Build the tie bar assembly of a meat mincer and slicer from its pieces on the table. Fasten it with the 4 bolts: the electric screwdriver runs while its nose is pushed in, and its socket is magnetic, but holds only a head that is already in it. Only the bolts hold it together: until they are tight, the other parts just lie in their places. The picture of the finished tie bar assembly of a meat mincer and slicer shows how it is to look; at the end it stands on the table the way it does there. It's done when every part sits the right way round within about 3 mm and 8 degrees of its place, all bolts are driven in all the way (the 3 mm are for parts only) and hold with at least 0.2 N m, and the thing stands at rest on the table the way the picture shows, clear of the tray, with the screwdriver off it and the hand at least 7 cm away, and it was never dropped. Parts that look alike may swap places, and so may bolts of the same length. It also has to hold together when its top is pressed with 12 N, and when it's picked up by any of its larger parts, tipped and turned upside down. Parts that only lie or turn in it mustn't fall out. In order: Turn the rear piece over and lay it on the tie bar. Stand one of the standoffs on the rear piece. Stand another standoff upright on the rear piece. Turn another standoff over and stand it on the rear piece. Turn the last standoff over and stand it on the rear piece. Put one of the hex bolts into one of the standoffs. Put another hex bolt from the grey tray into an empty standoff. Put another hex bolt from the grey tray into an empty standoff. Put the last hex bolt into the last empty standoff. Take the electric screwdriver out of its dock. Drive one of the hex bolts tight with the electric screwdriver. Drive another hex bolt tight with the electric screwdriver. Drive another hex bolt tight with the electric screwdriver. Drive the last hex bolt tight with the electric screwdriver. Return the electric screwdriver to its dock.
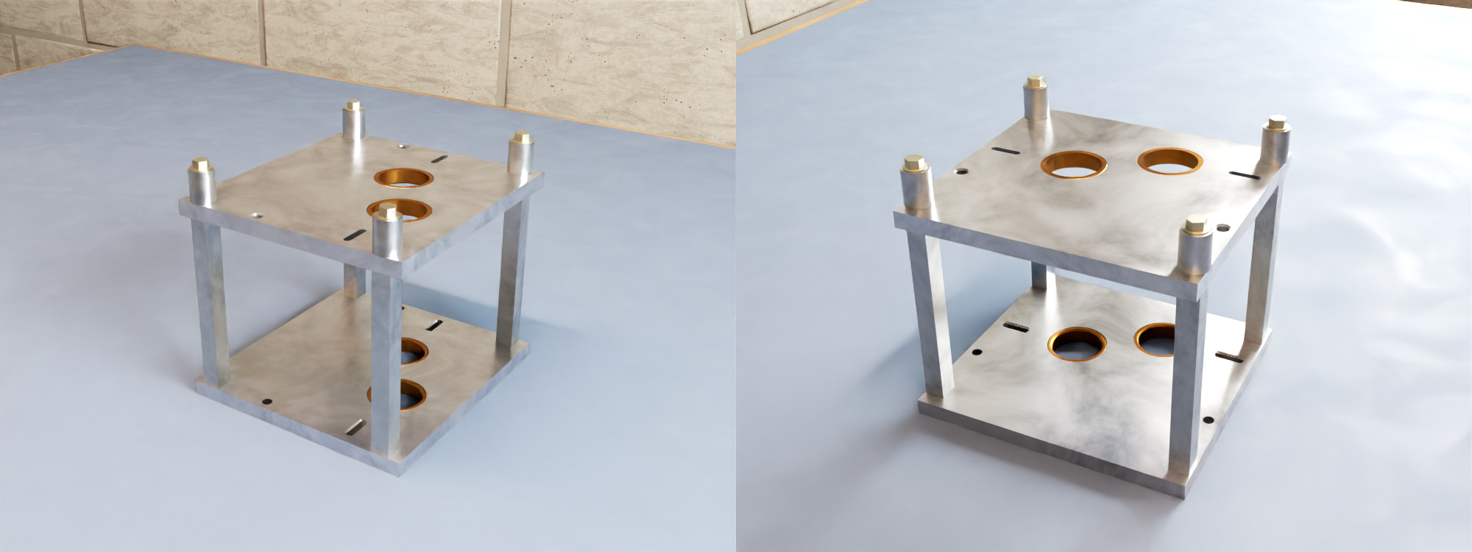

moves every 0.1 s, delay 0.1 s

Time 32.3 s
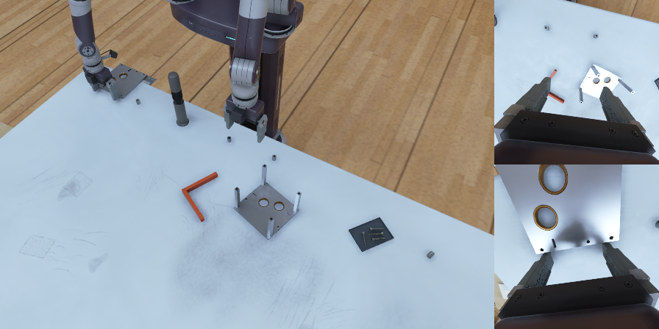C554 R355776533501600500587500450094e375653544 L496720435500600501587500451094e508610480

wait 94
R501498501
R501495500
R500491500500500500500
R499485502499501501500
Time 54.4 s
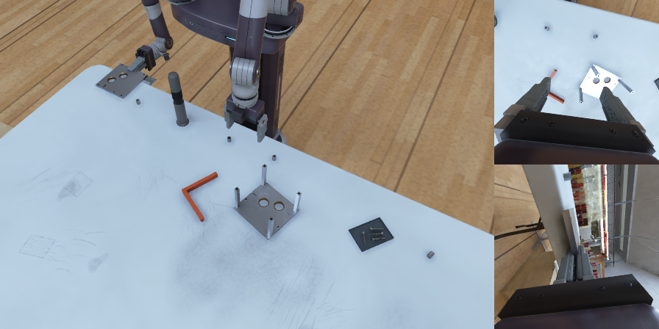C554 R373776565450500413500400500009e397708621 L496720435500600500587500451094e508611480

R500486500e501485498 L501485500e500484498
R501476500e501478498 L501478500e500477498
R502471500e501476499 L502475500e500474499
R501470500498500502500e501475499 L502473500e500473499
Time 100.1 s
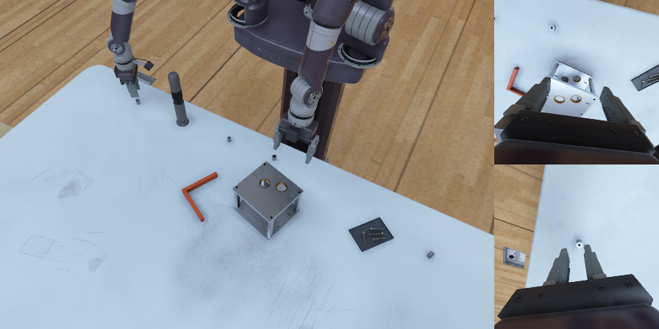C554 R389764522501600500503500400030e422646524 L531731424493599488587500451094e552609449

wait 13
R501501500
R501503499
R501506498
R501509498
R501512497
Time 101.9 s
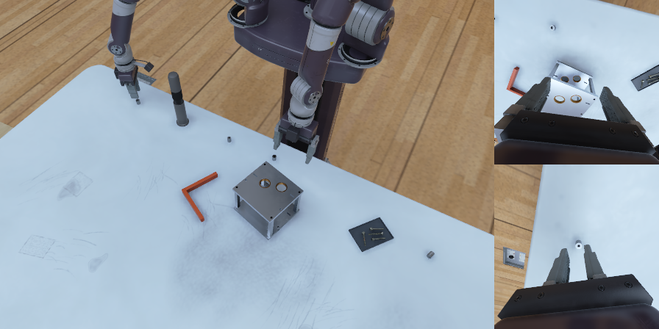C554 R389766522501600500503500400030e422647523 L531731424493599488587500451094e552609449

R501513497
R502512499
R501509500
R501506500
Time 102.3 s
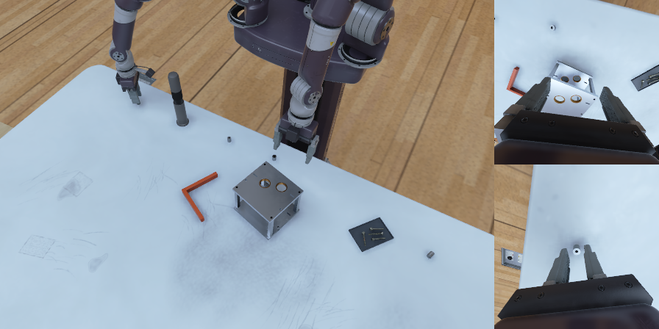C554 R389772521502600500503500400030e422654523 L531731424493599488587500451094e552609449

R501504500
R501502500
hold
hold
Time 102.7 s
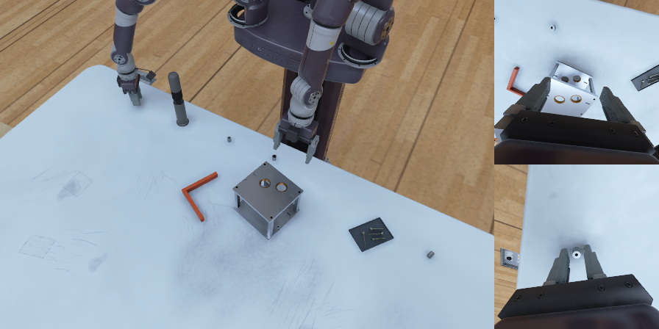C554 R389774520501600500503500400030e422655523 L531731424493599488587500451094e552609449

R501498501500500501492
hold
R501499500500500500492
R501499500
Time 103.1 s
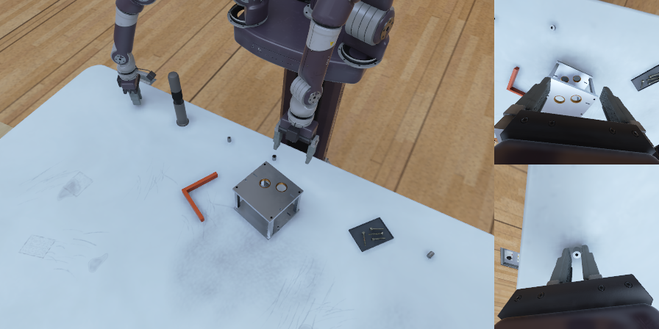C554 R389774521501600500503500400014e422655523 L531731424493599488587500451094e552609449

R501499500500500500494
hold
R501499500499500500494
hold
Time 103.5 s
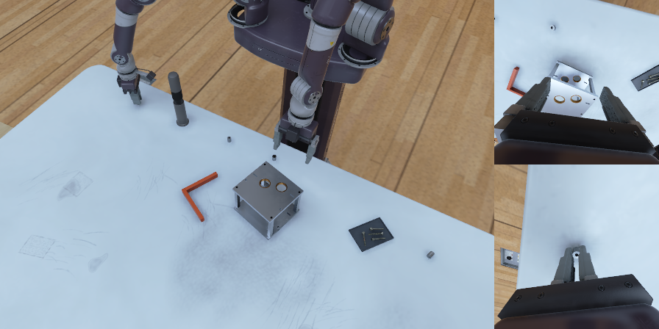C554 R389774520501600500503500400014e422655523 L531731424493599488587500451094e552609449

hold
hold
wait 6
R502497501
R502494501
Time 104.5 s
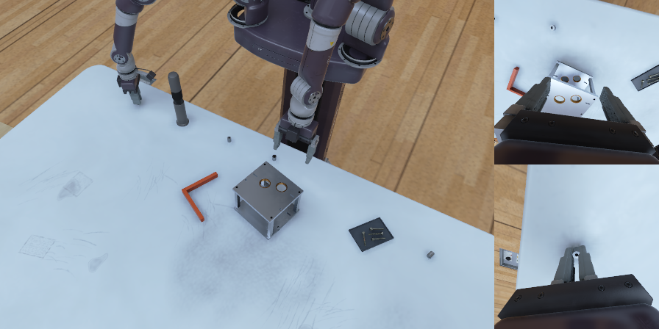C554 R389774520501600499503499400014e422655523 L531731424493599488587500451094e552609449

R501486501
R501477501
R502470500
R502465500
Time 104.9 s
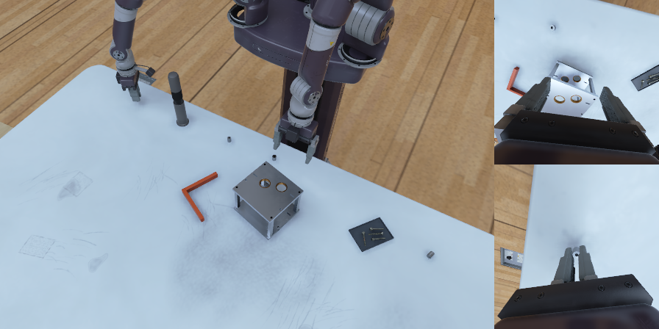C554 R389769521501600499503499400014e422650523 L531731424493599488587500451094e552609449

R502468500
R501475500
R501485500
hold
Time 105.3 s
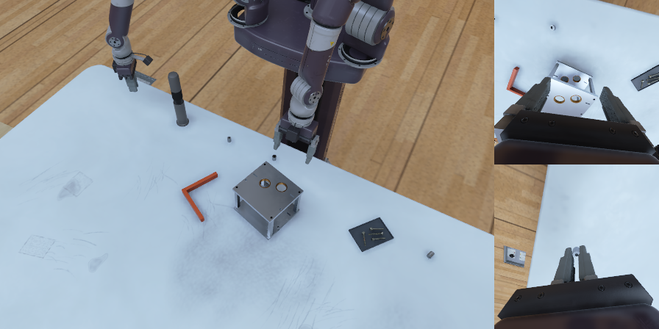C554 R389755521501600499503499400014e424637523 L531731424493599488587500451094e552609449

R501497501
hold
hold
R501499500
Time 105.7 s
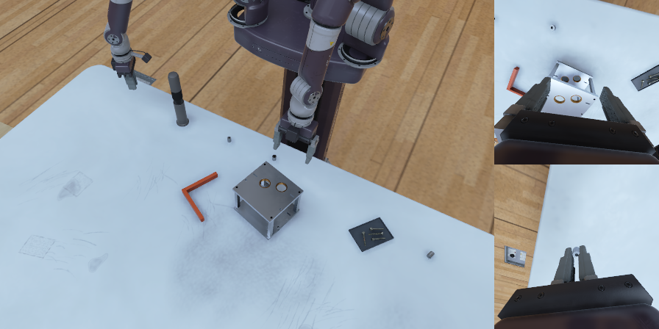C554 R389755521501600499503499400014e424637523 L531731424493599488587500451094e552609449

hold
R501501500 L501502500
R501507500 L501508500
R501514500 L501514500
R501516500e501518499 L501516500e501517502
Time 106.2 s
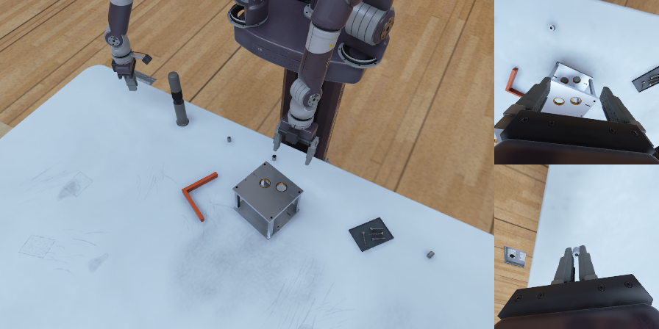C554 R389757521501600499503499400014e424639523 L531734424493599488587500451094e551611449

R501512500 L501512500
R502504501
hold
hold
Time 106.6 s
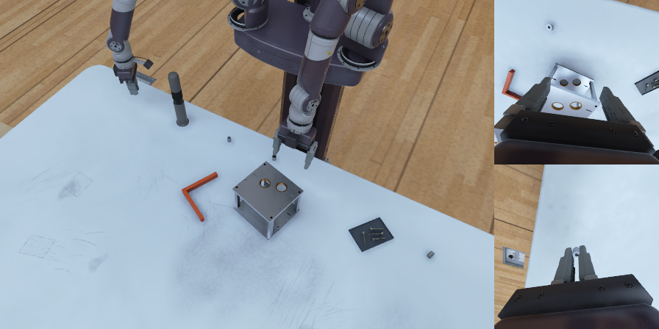C554 R389761521501600499503499400014e424644523 L531738424493599488587500451094e551616449

R501499500
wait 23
R501498500
R502494499 L504497498500500499500
R503488497500499500500 L507495495501500498500
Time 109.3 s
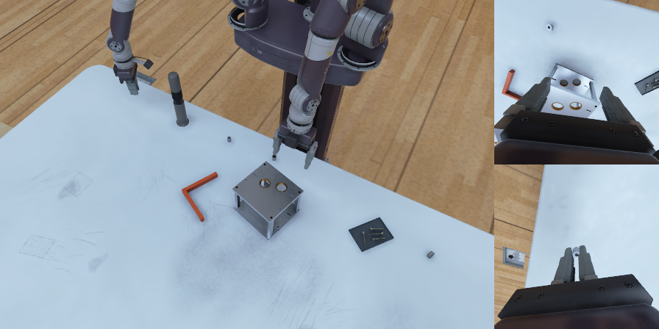C554 R389761520501600499503499400014e424643523 L531738424494599488587500451094e552616449

R507480493500498500500 L511492489502499498500
R512475489500496500500 L515489483502497498500
R518470483500494500500 L520486479503496497500
R522468477500493500500 L522484476505496497500
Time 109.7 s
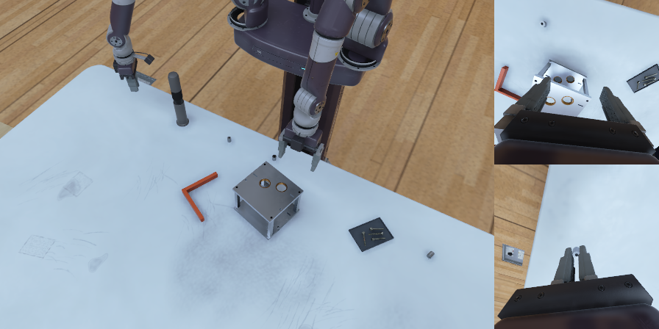C554 R393751516500600499509499400014e428633520 L537733417497600491589498453094e554611443

R526471472500491499500 L521486478505496497500
R528475468500489499500 L518488482505497498500
R531481466500488499500 L513491487504498499500
R532484465500487499500 L508494491503499500500
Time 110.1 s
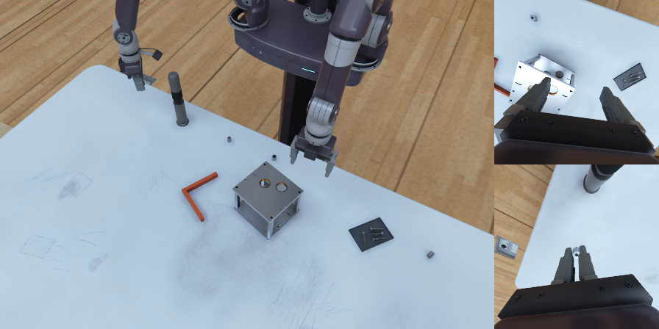C554 R405740502500600500524500403014e436621511 L544728409500600499590500457094e559609438

R533486464499487499500 L505497496
R533487463499486499500
R532488463500485499500
R532489463500485499500
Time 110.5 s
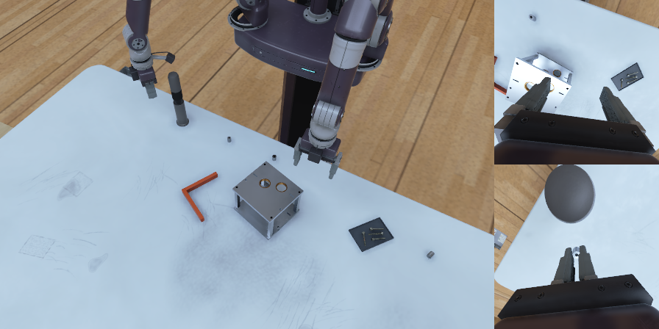C554 R418735487500600501544501410014e445615500 L545728408500600500591501458094e559608437

R531490463499484499500
R532492462499484499500
R532493462499484499500
R533494463499484500500
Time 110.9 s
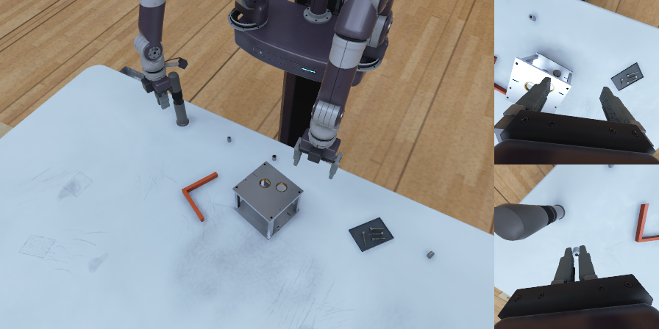C554 R432732471500600501563501423014e455612491 L545728408500600500591500458094e559608437

R534494463499483500500
R535494462499483499500
R534495462500484499500
R533496463500485499500
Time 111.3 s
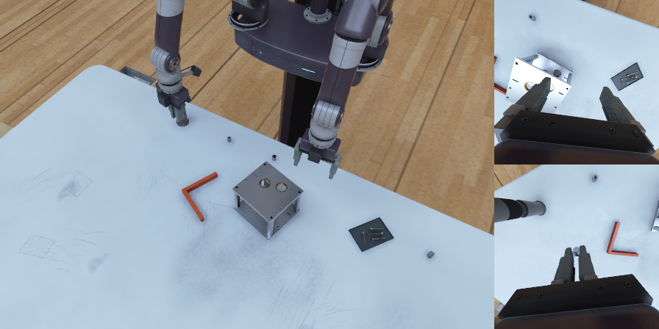C554 R446729455500600501580501440014e465611482 L545728408500600500591500458094e559608437

R533497462499485499500
R533498462499485499500
R533499462499485499500
R533500463499486499500
